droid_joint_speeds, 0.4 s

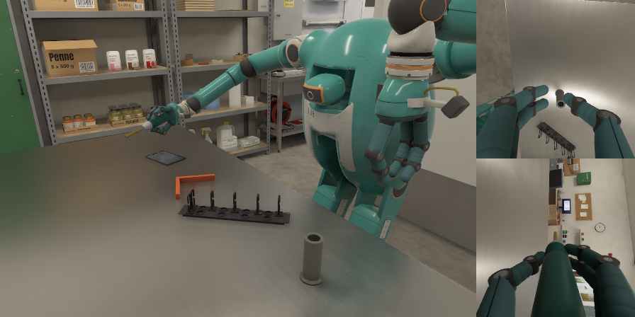R joints 4 79 -21 78 25 38 47, 503 -522 918, 91 41 -10, 9 6 99, 26, tips 0 -23 145, 12 21 146, -12 21 146. L joints 69 93 -47 99 -80 96 26, 425 433 1041, 0 0 -100, 100 0 0, 22, tips 0 20 145, 12 -19 147, -12 -18 146. Torso joints 475. Base. Camera 883 732 1259, -48 -80 -36, -85 52 -2

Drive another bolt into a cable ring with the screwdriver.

[-0.35, 0.18, -0.09, -0.14, -0.13, 0.45, 0.00, 0.91, 0.000, 0.000, 0.000, 0.000, 0.000, 0.000, 0.000, 0.000, 0.000, 0.00, 0.00, 0.00, 0.00, 0.00, 0.00, 0.00, 0.83, 0.000, 0.000, 0.000, 0.000, 0.000, 0.000, 0.000, 0.000, 0.000, 0.000, 0.000, 0.000, 0.000]
